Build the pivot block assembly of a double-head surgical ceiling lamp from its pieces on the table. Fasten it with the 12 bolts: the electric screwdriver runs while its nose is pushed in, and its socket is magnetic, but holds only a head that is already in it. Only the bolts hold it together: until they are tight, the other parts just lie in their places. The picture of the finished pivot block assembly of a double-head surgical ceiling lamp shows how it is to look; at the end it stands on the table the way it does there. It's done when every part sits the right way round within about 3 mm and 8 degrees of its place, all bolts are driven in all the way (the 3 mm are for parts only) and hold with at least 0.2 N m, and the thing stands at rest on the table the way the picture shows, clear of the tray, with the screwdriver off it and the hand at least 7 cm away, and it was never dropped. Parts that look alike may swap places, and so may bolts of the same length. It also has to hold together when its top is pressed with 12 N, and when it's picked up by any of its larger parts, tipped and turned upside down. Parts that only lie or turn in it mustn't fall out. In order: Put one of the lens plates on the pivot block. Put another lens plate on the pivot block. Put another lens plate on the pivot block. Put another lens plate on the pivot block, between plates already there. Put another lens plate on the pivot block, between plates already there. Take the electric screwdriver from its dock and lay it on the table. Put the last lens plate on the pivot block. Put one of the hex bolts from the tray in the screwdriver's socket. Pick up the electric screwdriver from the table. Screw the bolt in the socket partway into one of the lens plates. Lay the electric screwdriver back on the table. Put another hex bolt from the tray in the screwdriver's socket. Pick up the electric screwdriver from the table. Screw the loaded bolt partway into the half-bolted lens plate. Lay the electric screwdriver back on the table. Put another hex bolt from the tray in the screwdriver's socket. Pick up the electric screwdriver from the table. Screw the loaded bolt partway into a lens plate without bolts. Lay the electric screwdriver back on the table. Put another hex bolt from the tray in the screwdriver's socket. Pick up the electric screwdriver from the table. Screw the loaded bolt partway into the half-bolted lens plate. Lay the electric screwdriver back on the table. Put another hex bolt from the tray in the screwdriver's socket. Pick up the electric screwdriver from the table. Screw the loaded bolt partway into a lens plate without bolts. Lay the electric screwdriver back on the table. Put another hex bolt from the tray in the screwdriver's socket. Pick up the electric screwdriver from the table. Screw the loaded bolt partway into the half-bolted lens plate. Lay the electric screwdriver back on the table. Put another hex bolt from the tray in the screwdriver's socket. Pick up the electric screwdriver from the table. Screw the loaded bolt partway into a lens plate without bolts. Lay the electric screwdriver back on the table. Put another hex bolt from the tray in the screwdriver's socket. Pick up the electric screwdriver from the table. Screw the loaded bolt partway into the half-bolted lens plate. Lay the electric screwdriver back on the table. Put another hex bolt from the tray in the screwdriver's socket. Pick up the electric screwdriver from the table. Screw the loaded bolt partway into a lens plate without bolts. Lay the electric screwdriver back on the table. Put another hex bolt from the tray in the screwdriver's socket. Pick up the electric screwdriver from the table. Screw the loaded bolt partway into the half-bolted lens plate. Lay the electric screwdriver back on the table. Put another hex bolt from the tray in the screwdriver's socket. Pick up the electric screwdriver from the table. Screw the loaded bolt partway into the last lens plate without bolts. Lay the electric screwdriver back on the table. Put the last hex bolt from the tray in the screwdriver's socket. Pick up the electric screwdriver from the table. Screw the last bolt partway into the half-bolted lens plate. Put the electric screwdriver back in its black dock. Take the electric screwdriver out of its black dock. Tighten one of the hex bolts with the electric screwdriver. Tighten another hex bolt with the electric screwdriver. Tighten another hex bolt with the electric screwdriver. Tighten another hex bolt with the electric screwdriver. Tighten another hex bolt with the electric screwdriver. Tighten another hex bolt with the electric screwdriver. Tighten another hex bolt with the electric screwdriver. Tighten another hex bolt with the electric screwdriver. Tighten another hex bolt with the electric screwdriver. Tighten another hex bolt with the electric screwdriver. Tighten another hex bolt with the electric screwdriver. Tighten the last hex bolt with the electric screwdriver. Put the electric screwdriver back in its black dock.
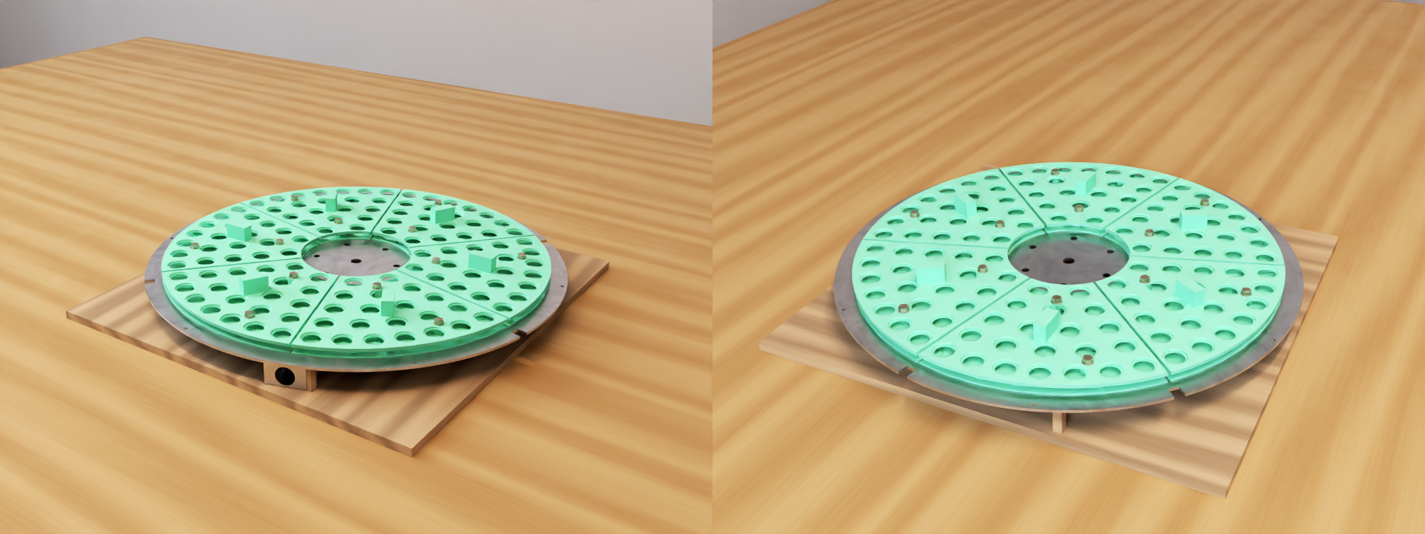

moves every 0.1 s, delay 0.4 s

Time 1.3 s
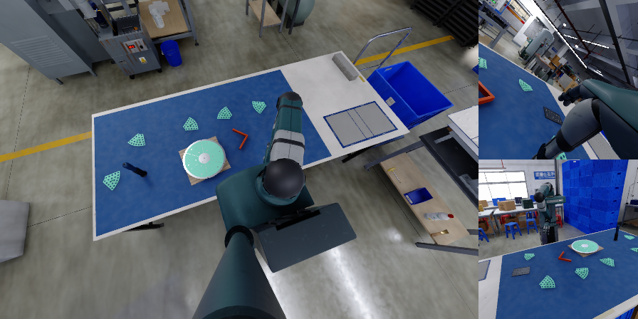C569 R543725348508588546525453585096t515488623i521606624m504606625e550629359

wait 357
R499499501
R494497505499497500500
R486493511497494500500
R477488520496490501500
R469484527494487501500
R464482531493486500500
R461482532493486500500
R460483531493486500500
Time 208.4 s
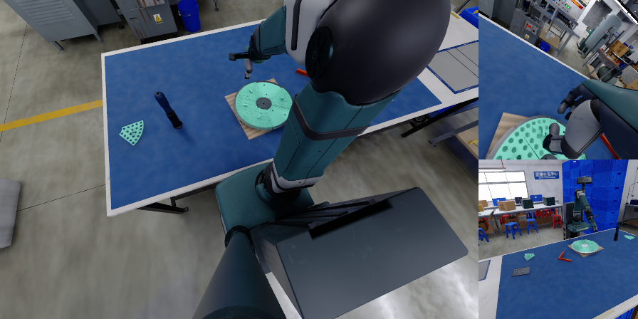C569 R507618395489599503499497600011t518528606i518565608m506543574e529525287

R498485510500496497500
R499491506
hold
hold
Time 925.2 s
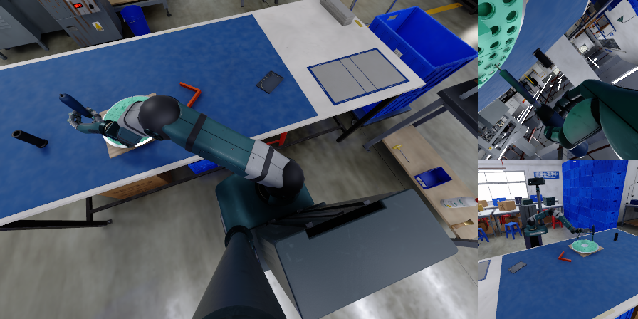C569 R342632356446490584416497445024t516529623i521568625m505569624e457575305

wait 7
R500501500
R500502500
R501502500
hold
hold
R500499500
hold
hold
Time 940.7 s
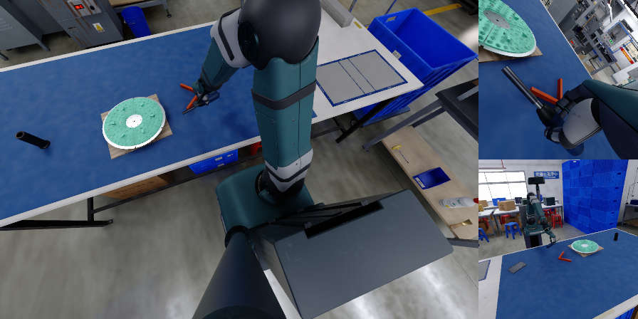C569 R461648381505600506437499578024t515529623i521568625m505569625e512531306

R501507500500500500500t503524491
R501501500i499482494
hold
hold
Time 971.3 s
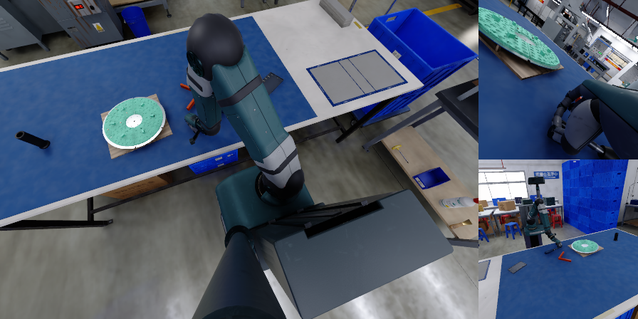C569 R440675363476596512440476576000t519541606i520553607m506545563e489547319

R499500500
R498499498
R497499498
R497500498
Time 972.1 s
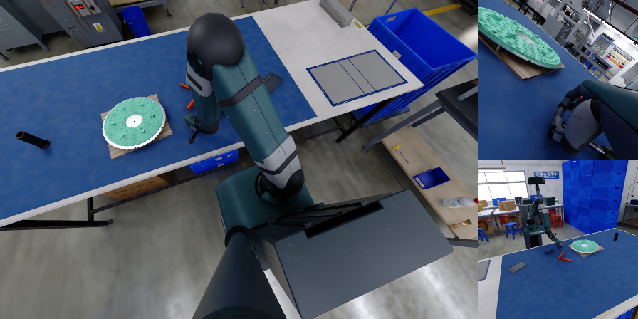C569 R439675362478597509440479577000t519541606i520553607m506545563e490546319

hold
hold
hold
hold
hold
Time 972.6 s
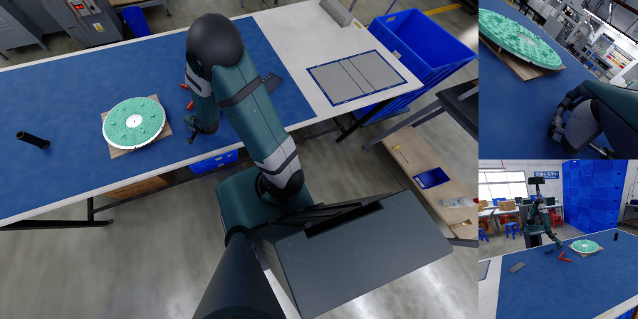C569 R439675362478597509439479577000t519541606i520553607m506545563e489546319

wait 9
R501500500501500501500
R503500502503500502500
R505500503504500502500
R504500502
R502500501501500501500
R501501501
R501501502498501499500
R501500502494501495500
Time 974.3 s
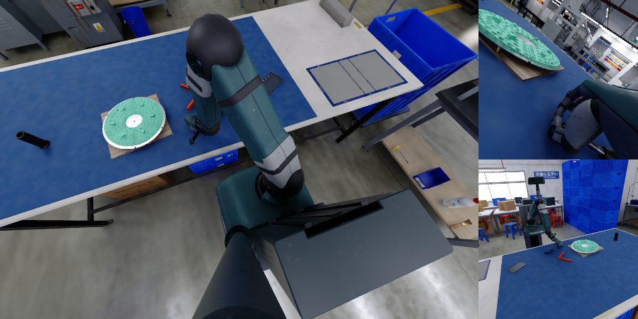C569 R440675362476596512440475576000t519541606i520553607m506545563e489547319

R500499501491501492500
R500499501488502490500
R500500501487502489500
R500500501487502489500
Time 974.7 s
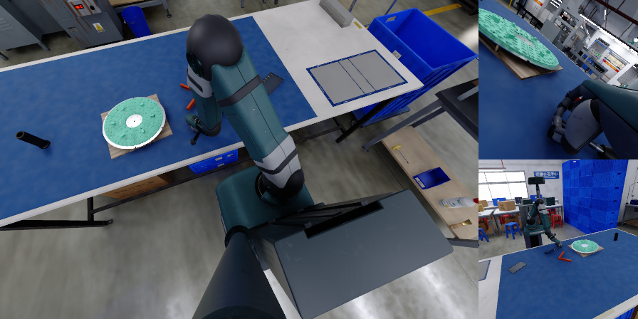C569 R440675363476596512440475576000t519541606i520553607m506545563e489547320

R500499501487502489500
R500499502487502489500
R500499502489502490500
R501500501492501493500
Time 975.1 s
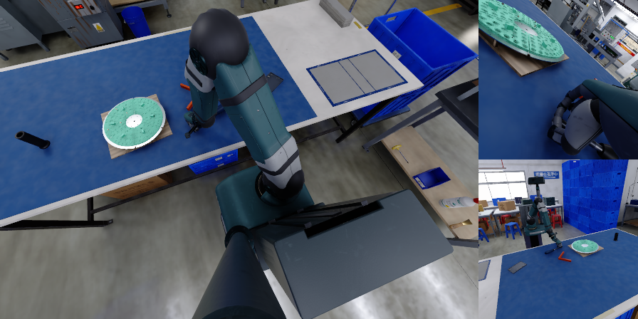C569 R441676363489599497440496580000t519541606i520553607m506545563e492544318

R501500501496501497500t500506496
R501499501500500500500
R501499501502500502500
R501500500502500502500
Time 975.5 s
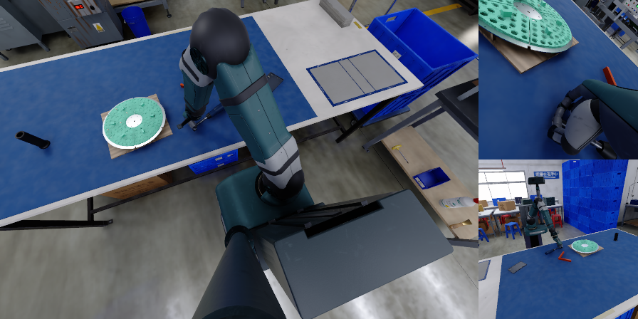C569 R441675362504598479444519580000t519541606i520553607m506545563e492545318

R500500500502500502500
R499500499
R498500498
R498500498
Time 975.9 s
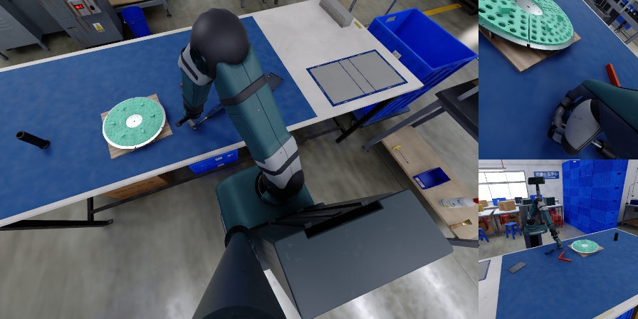C569 R441675362505597477445522580000t519541606i520553607m506545563e492545318

R498500498
R497500498
R497500498500499500500
hold
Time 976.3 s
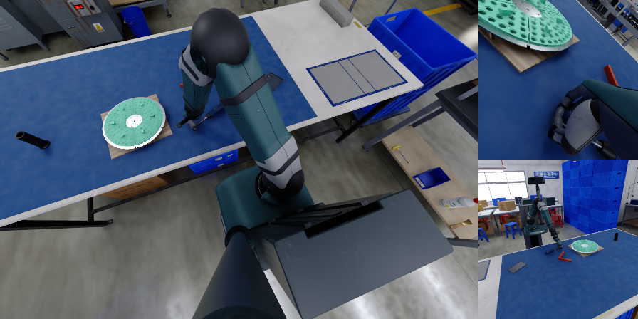C569 R441675362504598479444520581000t518541606i520553607m506545563e492545318

R500500499500500500500
hold
hold
hold
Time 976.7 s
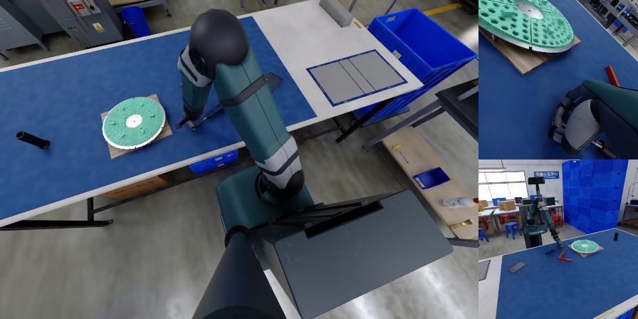C569 R440676362504598479444520580000t518541606i520553607m506545563e491545318

hold
hold
hold
hold
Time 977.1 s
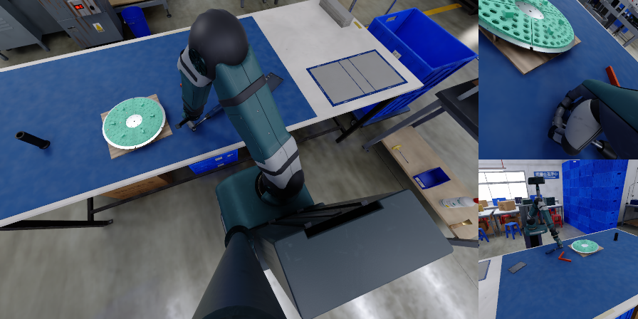C569 R440676361504598479444520580000t518541606i520553607m506545563e491545317

hold
hold
hold
hold
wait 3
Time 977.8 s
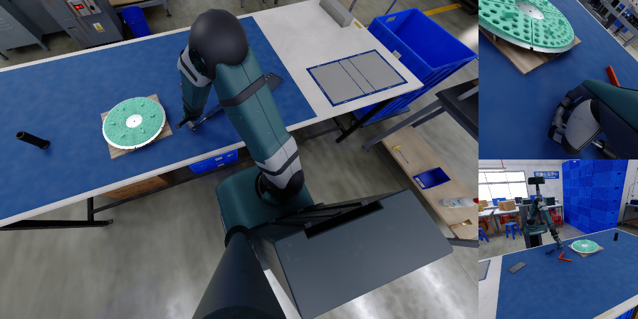C569 R440676361504598479444520580000t518541606i520553607m506545563e491545317

Rt501504498i500496497
Rt500501499i500499499
Rt500499500i500501500
R500499501t500496500i500504500
Rt500496500i500504500
Ri500504500m500499503
Rt500498500i499502500m500499507
Rt500498501m500498507
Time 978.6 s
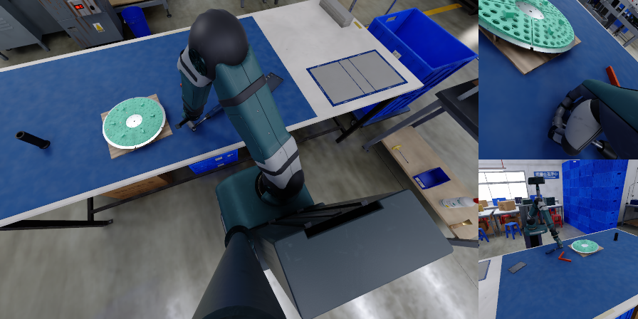C569 R440676361504598479444520580000t518541606i520554607m506545563e491545317

R500500499m500499507
R499500499m500500505
R497500498m500500502
R496499497500499500500m500500502
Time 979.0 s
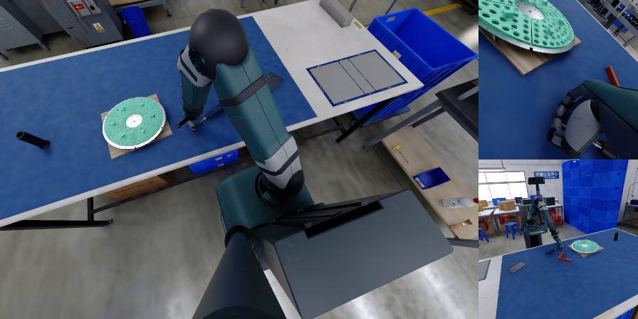C569 R440675362504598479444520580000t518537606i519558607m506544567e491545317

R495498496500498500500m500500502
R495493496
R496489497500499500500
R498484498
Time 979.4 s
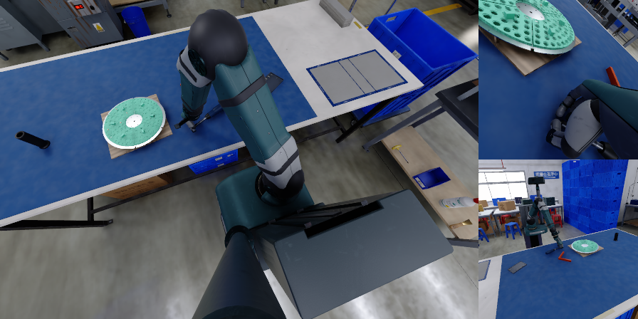C569 R439675361503598478443520580000t518535607i519558607m506543572e491545317

R499484498
R499490499
R500497499
hold
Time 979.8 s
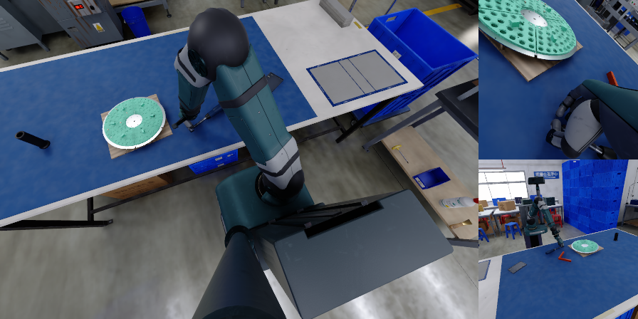C569 R437672360504598479442520579000t518535607i519558607m506543574e491543316

hold
hold
hold
hold
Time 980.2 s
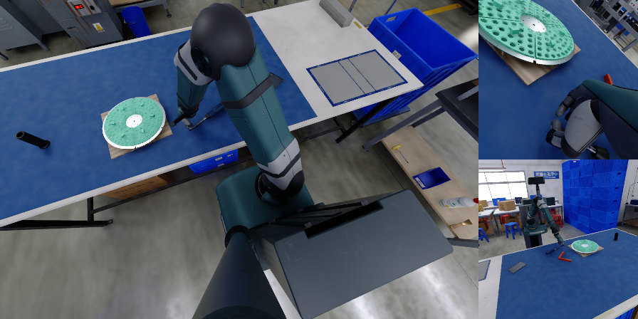C569 R437669359504598479442520579000t518535607i519558607m506543574e493541313

Ri499501502
Rt500494507i498510511m499501508
Rt500479516i497526517m498509529
Rt500463517i500539515m497536547
Rt499460510i503534507m497559542
Rt499474502i505519500m499554522
Rt498487498i504509498m501529505
Rt498495499m501512499
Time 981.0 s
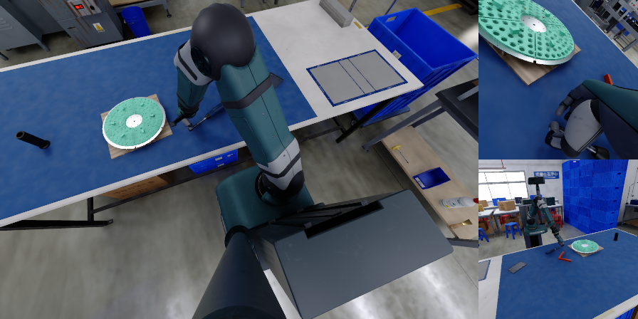C569 R437669359504598479442520579012t518529614i516569619m506543584e493541313

hold
R500498500t499510501i500492501m500494500
R500490500t500513501i500485501m500489500
R503482503501500500500t500514501i500486501m500489500
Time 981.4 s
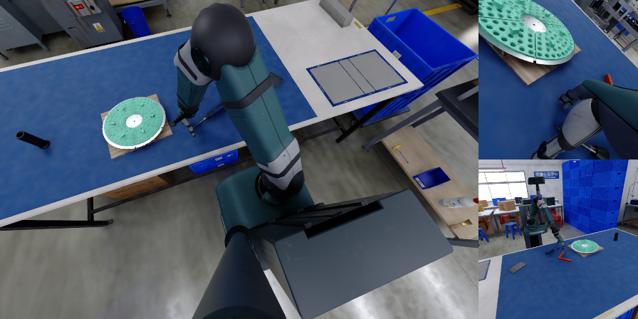C569 R437669359504598479442520579096t517491624i520602625m503601626e493541313

R512479510503499500500i500489500m500489500
R521480518506499501500i500496500m500488500
R529487523508499501500t500502498i500496500m500495500
R535495525509500500500i500496500m500495500
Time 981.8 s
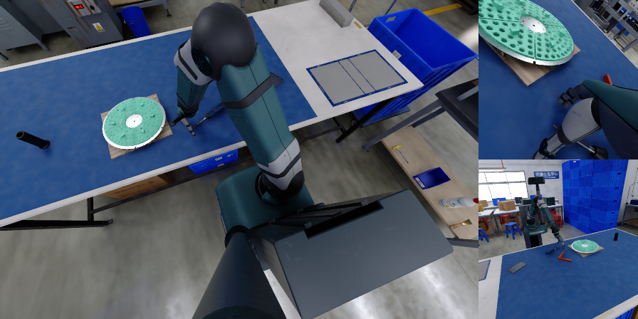C569 R437667359504598479442520579088t515495624i521597626m504598626e494540312

R537499527509500499500t500504500
R535499527509500499500t500504500
R532499523508500499500t500501500i501500500
R527499519507500499500t500508500i500495500m500497499
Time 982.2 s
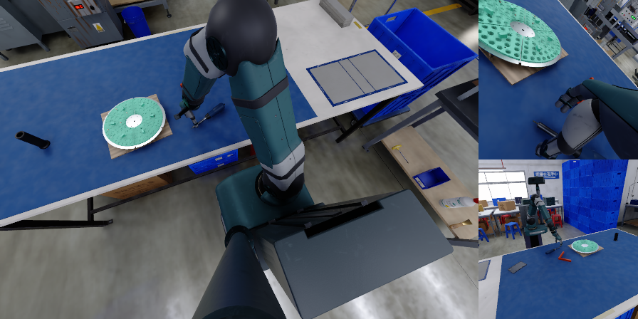C569 R445659366503599486441513579067t515504625i521587626m504586626e501536310

R519500514505500499500t501516499i500489499m500494499
R512500510503500499500t501521498i500486499m500493499
R506500505t500497500i500504500m500502500
hold
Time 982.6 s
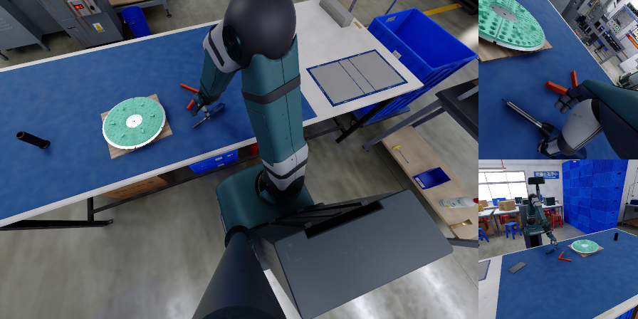C569 R459659376504600499441503580061t515508624i521584626m504584626e507535312

hold
R501500500
hold
Rt500499500
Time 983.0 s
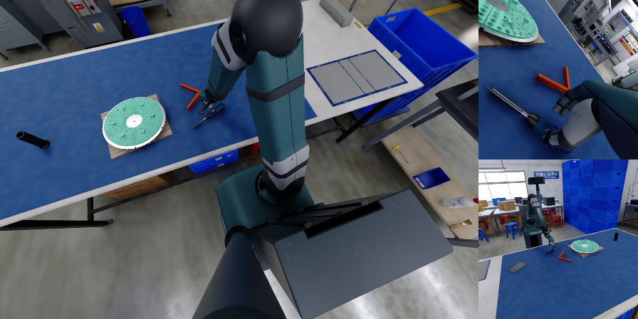C569 R464659380505600504441500581037t516524624i521573625m504578625e509535313

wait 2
R500501500
R500506501501498499500
R499512502501497498500
R499516503502496498500
R498517503502496498500
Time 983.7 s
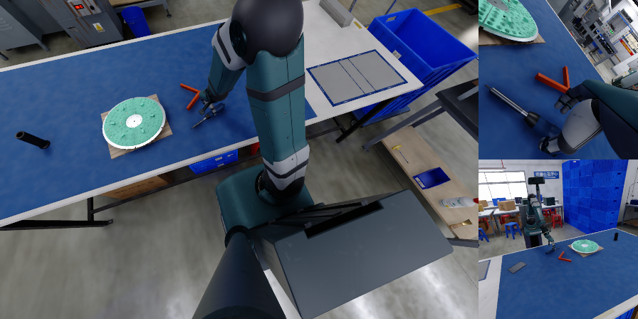C569 R464659380505600504441500581057t515511624i521583626m504583625e509535313

R499516501
R500514500501499499500
R500512500
R500510500
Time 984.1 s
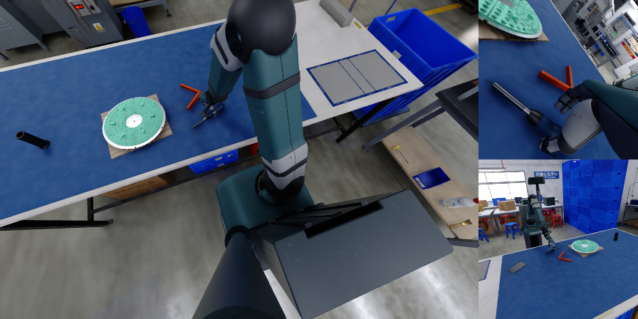C569 R464663381507600505438500578057t515511624i521583626m504583625e507537316

R500505500500500500500
hold
hold
R500500500t500505500i500495500m500495500
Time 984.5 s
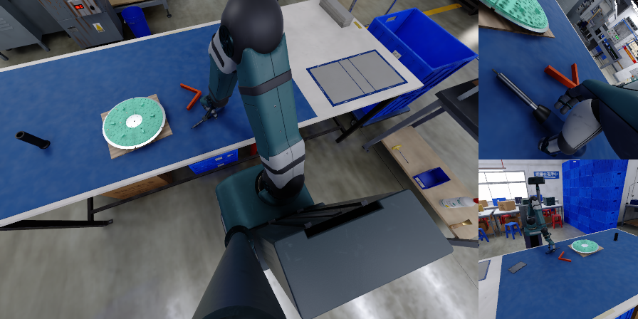C569 R464669382509599507436500577058t515511624i521583626m504583625e504540320

hold
hold
Rt500504500i500495500m500495500
Rt500504500i500495500
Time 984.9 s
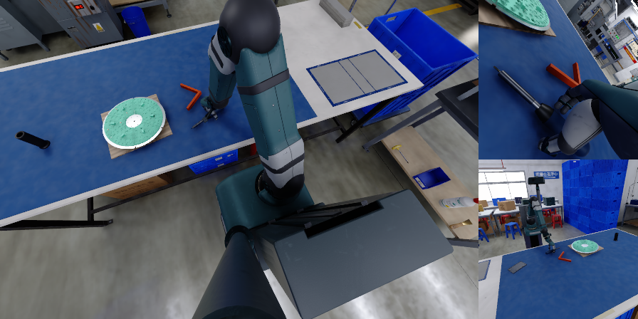C569 R464670382509599507436500577057t515511624i521583626m504583625e504541321

Rt500499500i500499500m500500501
Rt500508499i500495499m500498500
Rt501516497i500489498m500495499
Rt501521495i500486497m500492498
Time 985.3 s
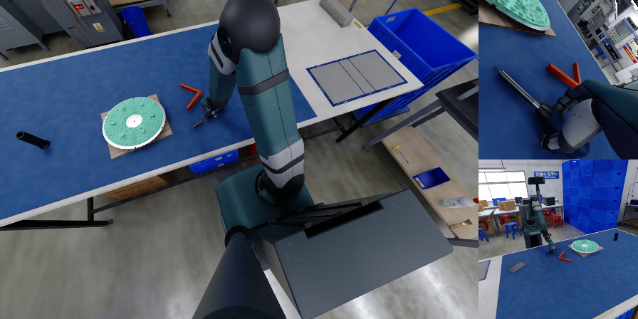C569 R464671382509599507436500577046t515516625i521577626m504577625e504541321

Rt502526492i500483495m500489497
Rt502522493i499484496m500491498
Rt502522493i499483495m500492498
Rt502523492i499482495m501492498
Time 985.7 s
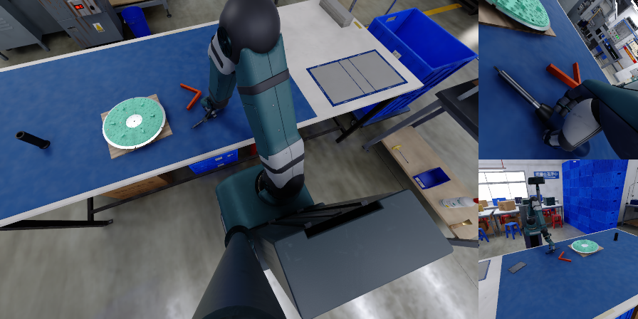C569 R464671382509599507436500577030t516526623i521569624m504573625e504541321

Rt502525492i500482495m501491498
Rt502525491i500482495
hold
Rt502526491i499482494
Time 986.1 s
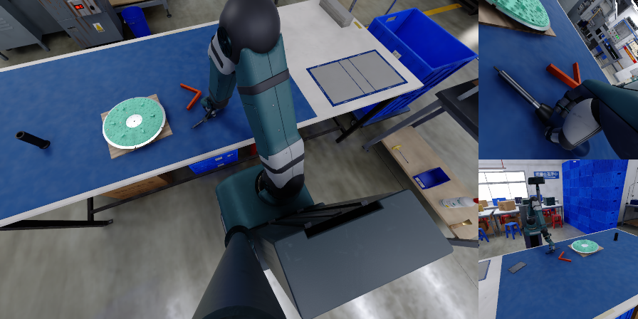C569 R464671382509599507436500577024t516528623i521567624m504568624e504541321

hold
hold
hold
hold
hold
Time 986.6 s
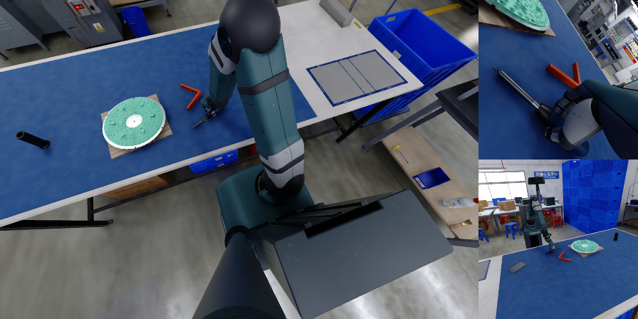C569 R464670382508599507436500577024t516528623i522567625m505568625e504541321

hold
R500495500
R500487500
R498477500501499500500t503526491
R496470500501498500500
R490467500503495499500
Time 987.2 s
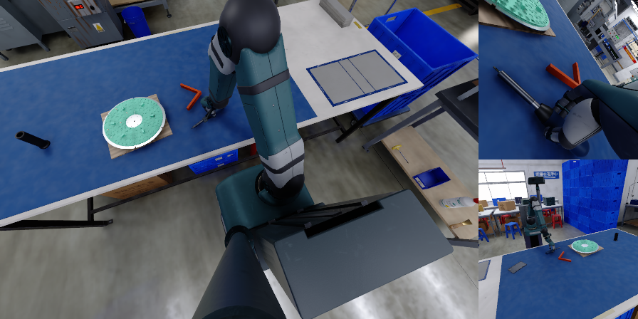C569 R464670382508599507436500577024t516528623i521567625m505568625e504541321

R482468501505492499500
R474471500508488499500t503525491
R468474499509486499500
R464476498511484499500
